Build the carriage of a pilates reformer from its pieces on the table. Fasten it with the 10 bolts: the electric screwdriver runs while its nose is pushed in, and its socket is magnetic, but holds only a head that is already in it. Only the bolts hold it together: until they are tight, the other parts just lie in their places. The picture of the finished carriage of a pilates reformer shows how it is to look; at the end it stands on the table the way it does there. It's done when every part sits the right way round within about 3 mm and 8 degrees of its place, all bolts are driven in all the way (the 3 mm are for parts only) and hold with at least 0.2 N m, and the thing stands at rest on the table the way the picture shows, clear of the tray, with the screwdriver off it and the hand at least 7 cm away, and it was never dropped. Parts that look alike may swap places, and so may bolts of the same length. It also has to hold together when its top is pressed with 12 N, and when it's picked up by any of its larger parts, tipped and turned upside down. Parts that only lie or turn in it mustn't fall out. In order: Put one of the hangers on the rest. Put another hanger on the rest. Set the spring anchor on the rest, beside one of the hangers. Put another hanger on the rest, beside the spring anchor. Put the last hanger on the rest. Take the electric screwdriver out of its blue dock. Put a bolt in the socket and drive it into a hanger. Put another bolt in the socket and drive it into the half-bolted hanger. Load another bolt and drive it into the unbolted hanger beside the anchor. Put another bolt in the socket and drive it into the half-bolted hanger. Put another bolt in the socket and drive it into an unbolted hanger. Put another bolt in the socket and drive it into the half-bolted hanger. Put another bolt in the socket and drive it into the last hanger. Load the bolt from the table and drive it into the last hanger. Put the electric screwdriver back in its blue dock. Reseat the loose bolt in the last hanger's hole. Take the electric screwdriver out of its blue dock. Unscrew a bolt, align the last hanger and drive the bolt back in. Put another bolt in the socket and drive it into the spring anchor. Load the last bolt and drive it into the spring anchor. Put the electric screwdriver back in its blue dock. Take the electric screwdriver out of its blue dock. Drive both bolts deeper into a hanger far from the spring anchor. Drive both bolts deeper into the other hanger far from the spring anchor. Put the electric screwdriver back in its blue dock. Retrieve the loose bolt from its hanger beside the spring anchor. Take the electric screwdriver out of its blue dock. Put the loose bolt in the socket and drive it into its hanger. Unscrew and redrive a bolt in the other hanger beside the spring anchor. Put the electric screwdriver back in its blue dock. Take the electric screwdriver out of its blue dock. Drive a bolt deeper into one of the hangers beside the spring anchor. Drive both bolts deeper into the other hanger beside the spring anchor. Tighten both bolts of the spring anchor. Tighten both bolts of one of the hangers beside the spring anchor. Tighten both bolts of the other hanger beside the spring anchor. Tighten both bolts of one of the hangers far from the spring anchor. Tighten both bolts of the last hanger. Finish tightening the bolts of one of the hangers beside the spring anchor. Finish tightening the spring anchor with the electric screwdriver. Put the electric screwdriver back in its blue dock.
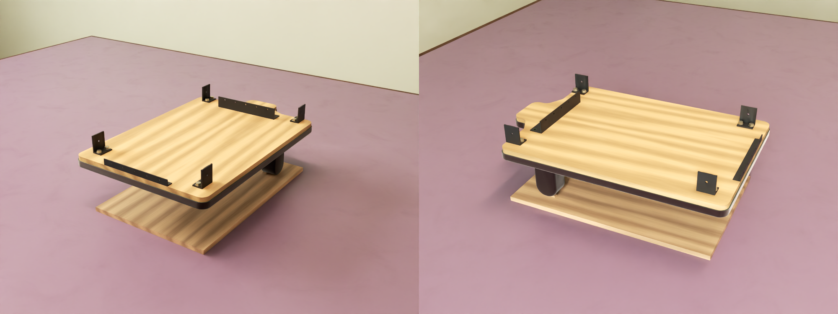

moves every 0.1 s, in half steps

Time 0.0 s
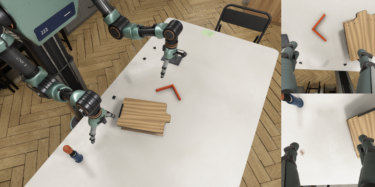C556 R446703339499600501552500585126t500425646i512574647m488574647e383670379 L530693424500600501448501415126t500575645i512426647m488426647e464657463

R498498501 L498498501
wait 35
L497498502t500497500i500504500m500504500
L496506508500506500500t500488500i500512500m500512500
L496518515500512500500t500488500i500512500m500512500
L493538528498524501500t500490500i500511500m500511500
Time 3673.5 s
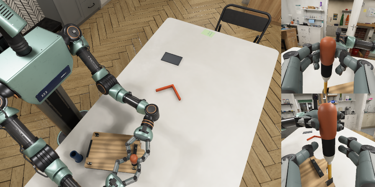C556 R482719303566502575575501434043t500470645i512530647m488530646e380712308 L484707305464500407407496535027t500522644i512477646m488477646e442710409

R484500505 L482500503
R484500505501500502500 L482498503
R490500503 L488500504
R494500502
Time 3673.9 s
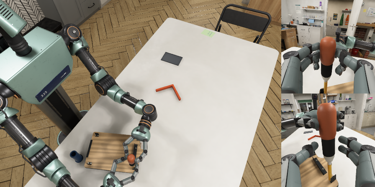C556 R479719303566502575575502434043t500470645i512530647m488530646e378714308 L481707306465500406407496535027t500522644i512477646m488477646e439712409

R500500503 L498500501
R498502504 L498500501
R498504504 L500502503t500470486
R498504504t500503500i500497500m500498500 L498502504
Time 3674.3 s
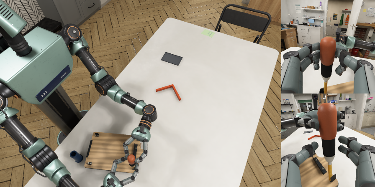C556 R479720303566502575575503434043t500470645i512530647m488530646e378714308 L482709305464500407407496536027t500522644i512477646m488477646e440712409

R500502503t500504500i500495500m500496500
R500500503t500504500 L497500502
Rt500504500i500495500m500496500 L498500501
Rt500504500i500495500m500496500
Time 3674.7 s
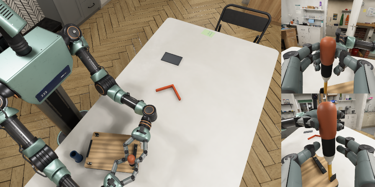C556 R479721303566502575575502434034t500475645i512524646m488526646e378714309 L482709305464500407407496536027t500522644i512477646m488477646e440712409

R498498501t500504500i500495500
Rt500504500i500495500m500496500
Rt500504501i500501500m500496501
Rt500504501i500501500
Rt500501500i500498499m500501500
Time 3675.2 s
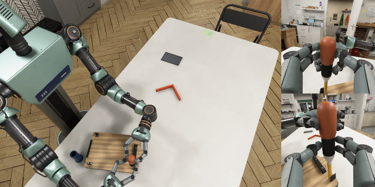C556 R479721303566502575575502434027t500479646i512523647m488522647e378714308 L482709305465500407407496535028t500522644i512477646m488477646e440712409

Rt500511495i500489497m500491497
Rt500523489i500479493m500481493
Rt500532482i500472489m500473489
hold
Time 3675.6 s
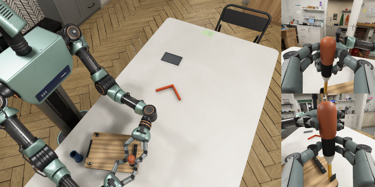C556 R479721303566502575575502434023t500481645i512521646m488521646e378714308 L482709305465500406407496535028t500522644i512477646m488477646e440712409

Rt500532483i500473489m500474489
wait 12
Rt500531483
hold
hold
hold
hold
hold
hold
hold
Rm500474488
hold
hold
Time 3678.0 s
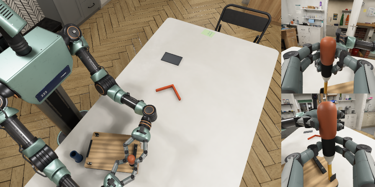C556 R479721303566502575575502434023t500481645i512521646m488520646e378714309 L482709305465500406407496535028t500522644i512477646m488477646e440712409

hold
hold
Li500527488
hold
hold
hold
hold
Li500526489
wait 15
R497500502 L498502504
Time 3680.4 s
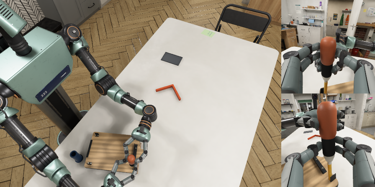C556 R479721303566502575575502434023t500481645i512521646m488520646e378714309 L482709305465500406407496535028t500522644i512478646m488477646e440712409

R498502501 L498504504
R498506501 L498508504
R498510501 L500512503
R498510501 L500514503
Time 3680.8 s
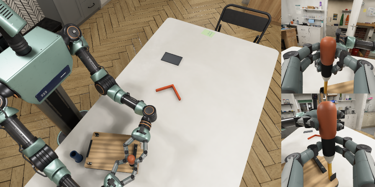C556 R479722303566502575575502434023t500481645i512520646m488520646e378714309 L481710305465499406407496535028t500522644i512478646m488477646e440712410

R498506501500500500500
R498504501m500473488 Lt500469485m500525490
Rt500530484
Ri500472488 Lt500467484i500524490
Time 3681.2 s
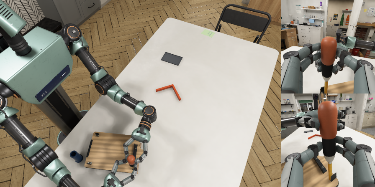C556 R479723303566502575575502434022t500482644i512521647m488521646e378714309 L482711305465500406406496535028t500523645i512479645m488478645e440712410

Rt500529485m500472487 Lm500523491
R500498500 L498500504t500468484
R500494500 L497496502m500524491
R498490501t500530484 L497492502
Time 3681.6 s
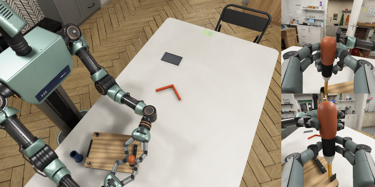C556 R479722303566502575575502434022t500481644i512521647m488521646e378714309 L482710305465500406407496535028t500523645i512478645m488478646e440712410

R498490501 L498490504i500525490
R498490501 L498492504
hold
hold
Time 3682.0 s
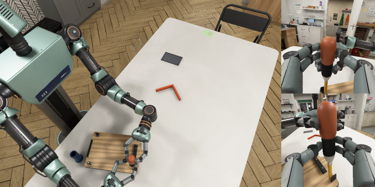C556 R479722303566502575575502434022t500481644i512521647m488521646e378714309 L482710305465500406407496535028t500523645i512478645m488478646e440712410

hold
hold
hold
hold
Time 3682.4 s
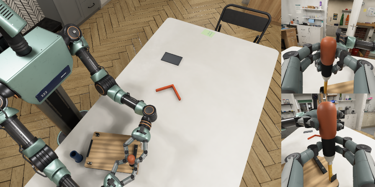C556 R479722303566502575575502434022t500481644i512521647m488521646e378714309 L482709305465500406407496535028t500523645i512478645m488478646e439712410

hold
hold
R500496503500496500500t500516494i500485495m500485495 L498496504500498500500
R501496502500490500500t500499500i500499500m500499500 L497496502500490500500
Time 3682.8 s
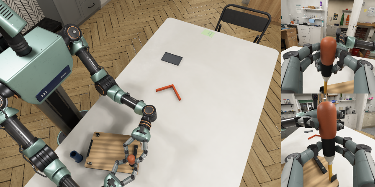C556 R479722303565502576576502435023t500481645i512521647m488521646e378714308 L482709306466500406406496534028t500523645i512478645m488478646e439712410

R501494502500488500500t500499500i500501500m500501500 L495494504500488500500
R498494504t500498500i500503500m500503500
R496494505t500498500i500504500m500504500 L498494504m500525490
R498494504t500493500i500509500m500508500 L498494504
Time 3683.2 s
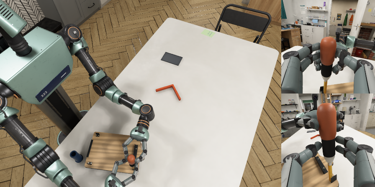C556 R479721303562502579579502438030t500477645i512524647m488524646e382710307 L481709306470500405405496530028t500522645i512478646m488477646e436715410

Rt500492500i500507500
R497496502m500504500 L497492502
R495496504
R497494502 L498490504
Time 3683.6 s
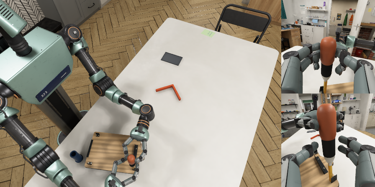C556 R479721303562502579579502438043t500470645i512530647m488530646e381710307 L481709306470500405405496530028t500522645i512478646m488477646e436715410

R498492504t500499500 L498488504
R498492504 L498488504
R497494502500502500500 L498492501500502500500
R497492502500504500500 L500492503500506500500
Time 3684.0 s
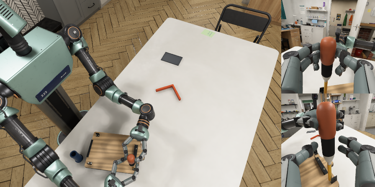C556 R479720303562502578578502437044t500469645i512530647m488530646e381711307 L481707306469500405405496531028t500522645i512478646m488478646e436715410

R495490504500508500500 L500492503500508500500
R496490505500508500500 L500492503500508500500
R498492504500508500500 L500490503
hold
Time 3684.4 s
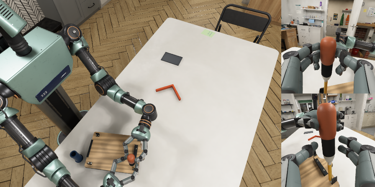C556 R479718303567502575575502433044t500469645i512530647m488530646e378714308 L482707306465500406406496535028t500522645i512478646m488478646e439712409

L498496504500502500500
L497496502
hold
hold
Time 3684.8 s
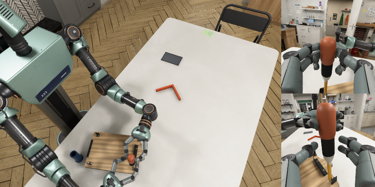C556 R479718303567502575574502433044t500469645i512530647m488530646e377715308 L482706306464500407407496536028t500522645i512478646m488478646e440712409

Li500525490
hold
hold
hold
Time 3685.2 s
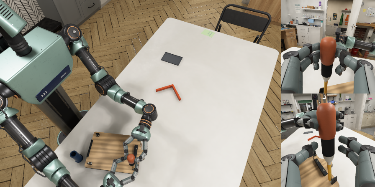C556 R479718303567502575574502433044t500469645i512530647m488530646e377715308 L481706306464500407407496536028t500522644i512478646m488477646e440712409

hold
hold
hold
hold
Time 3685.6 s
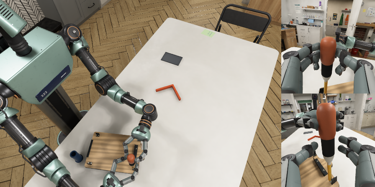C556 R479718303567502575575502433044t500469645i512530647m488530646e377715308 L481707306464500407407496536028t500522644i512478646m488477646e440712409

hold
hold
hold
hold
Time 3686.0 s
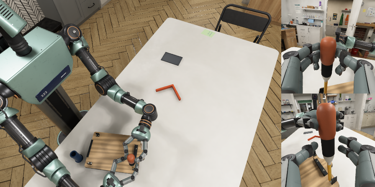C556 R479718303567502575575502433044t500469645i512530647m488530646e377715308 L481707306464500407407496536028t500522644i512478646m488477646e440712409

hold
hold
hold
hold
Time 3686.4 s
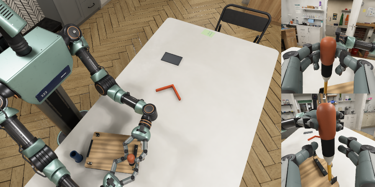C556 R479718303567502575575502433044t500469645i512530647m488530646e377715308 L481707306464500407407496536028t500522644i512478646m488477646e440712409

hold
hold
hold
hold
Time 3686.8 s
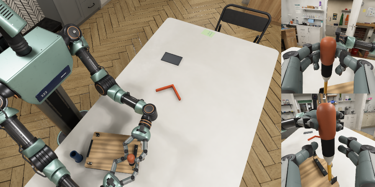C556 R479718303567502575575502433044t500469645i512530647m488530646e377715308 L481707306464500407407496536028t500522644i512478646m488477646e440712409

hold
hold
Lt500469484
hold
hold
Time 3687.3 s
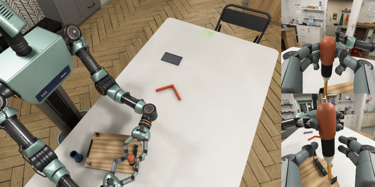C556 R479718303567502575575502433044t500469645i512530647m488530646e377715308 L481707306464500407407496536027t500522644i512477646m488477646e440712409

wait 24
L500496503
R504498502 L506498501
R510500500 L512498499
R515500497499498498500 L516500498
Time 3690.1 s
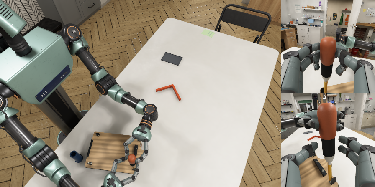C556 R480719303567502575575502433044t500469645i512530647m488530646e379713308 L483707305464500407407496536027t500522644i512477646m488477646e441710409

R512502496 L516502498
R508500497 L509502498
R501500502 Lm500526489
R500498503 L498498501
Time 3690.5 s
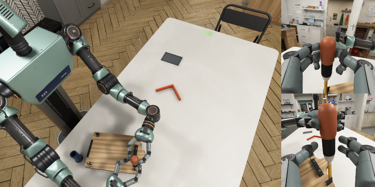C556 R483719302566502575575502434044t500469645i512530647m488530646e382710307 L485708304464500407407496536027t500522644i512477646m488477646e444708409

R498500504 L497500502
R497502502 L497502502
R497504502t500504500i500494499m500495500 L497504502
R497504502 L497502502
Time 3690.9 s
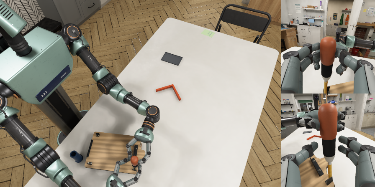C556 R482720302566502575575502434042t500470645i512530647m488529646e382710307 L485709304464500407407496536027t500522644i512477646m488477646e444708409

R500502503t500504500 L497500502
Rt500504500i500495500m500495500
Rt500504500m500495500 L498500504
R497498502t500504500i500496500
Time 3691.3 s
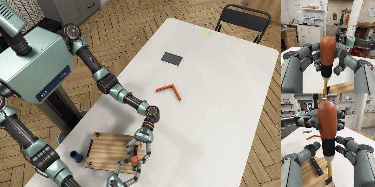C556 R483721302566502575575502434031t500475645i512523646m488523646e382710307 L485709304464500407407496536027t500522644i512477646m488477646e444708409

Rt500504500i500495500m500499500
Rt500504501i500500501m500501500
Rt500504501i500501500
Rt500506498i500493498m500493498
Rt500518492i500482494m500483495
Rt500528484i500473489m500474490
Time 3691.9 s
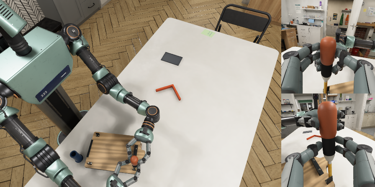C556 R482721302566502575575502434024t500480645i512522647m488522646e382710307 L485709304464500407407496536027t500522644i512477646m488477646e444708409

Rt500530483i500472488m500473489
Rt500531483i500471488m500473489
hold
hold
L497500502500500500500
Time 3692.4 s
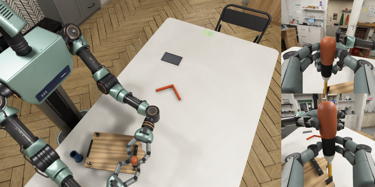C556 R483721302566502575575502434023t500481644i512521647m488521646e382710307 L485709304464500407407496536027t500522644i512477646m488477646e443708409

hold
hold
L500498503
hold
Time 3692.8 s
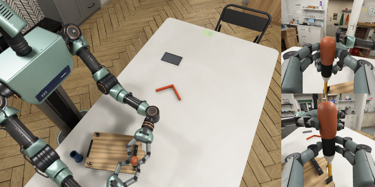C556 R482721302566502575575502434023t500481644i512521647m488521646e382710307 L485709304464500407407496536027t500522644i512477646m488477646e443708409

hold
hold
hold
hold
hold
hold
hold
hold
hold
hold
hold
hold
hold
hold
hold
hold
hold
Ri500471487
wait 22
R497500502 L498502504
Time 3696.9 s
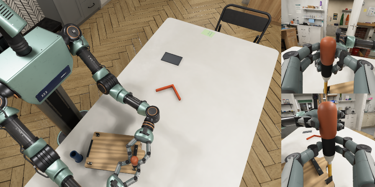C556 R483721302566502575575502434023t500481644i512521647m488521646e382710307 L485709304464500407407496536027t500522644i512477646m488477646e443708409

R497504502 L498508504
R497508502 L499512506
R498510501 L501512504
R498508501 L500510503
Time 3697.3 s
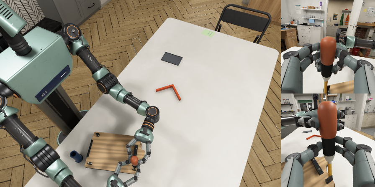C556 R482722302566501575575501434022t500482644i512521647m488521646e383710307 L485710304464500407407497536028t500522644i512478646m488478646e444708409

Rt500530484 Li500524491
hold
Lm500524491
Rm500472488
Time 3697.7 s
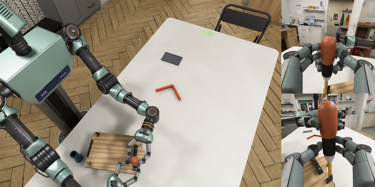C556 R482723302566501575575501434022t500482644i512521647m488521647e383709307 L485711304465500406406497535028t500523645i512478645m488478645e444708409

R498500501 L500502503t500467483i500523492
R498494501i500470486 L500498503
R498492501 L500494503
R498492501t500529485 L498494504
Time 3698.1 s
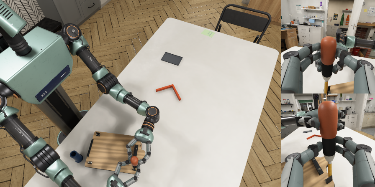C556 R482722302566502575575502434022t500482644i512521647m488521647e383710307 L485710304465500406406496535028t500523645i512478646m488478646e444708409

R498494501 L497496502i500524491
R497494502 Lm500525490
Rt500530484m500473489
Ri500471487
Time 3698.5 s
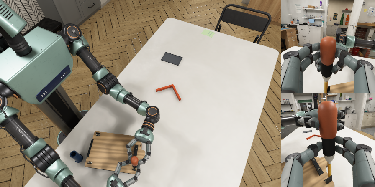C556 R483722302566502575575502434022t500481644i512521647m488521647e382710307 L485710304464500407407496536028t500522645i512478646m488478646e444708409

hold
hold
hold
hold
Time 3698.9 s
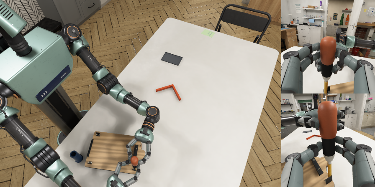C556 R483722302566502575575502434022t500481644i512521647m488521647e382710307 L485710304464500407407496536028t500522645i512478646m488478646e444708409

Rt500529485i500472488m500474489
R498494501500496500500t500515494i500486495m500487496 L498496504500496500500
R498494501500488500500t500499500i500500501m500500501 L496496505500490500500
R500492503500488500500t500499500i500502500m500502500 L496494505500488500500
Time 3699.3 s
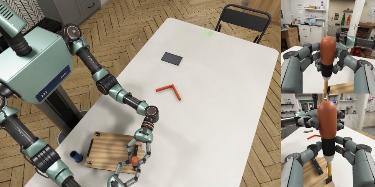C556 R483722301564502577577502436024t500480645i512521647m488521647e385707306 L485710304467500405406496533028t500522644i512477646m488478646e441710409

R498492504t500498500i500503500m500503500
Rt500498499i500504499m500504499 Lt500469484
R495496504t500492500i500508500m500508500 L497492502i500526490m500526489
Rt500492500i500506500
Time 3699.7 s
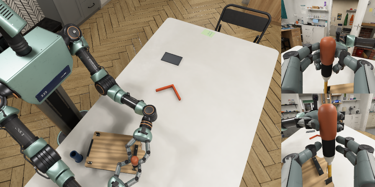C556 R483721301562502579579502438033t500476645i512526647m488526647e386705305 L485709304470500405405496530028t500521644i512477646m488477646e440712410

R498496504m500504500
R498494504t500497501 L497492502
R498492504 L497490502
R497492502 L498488504
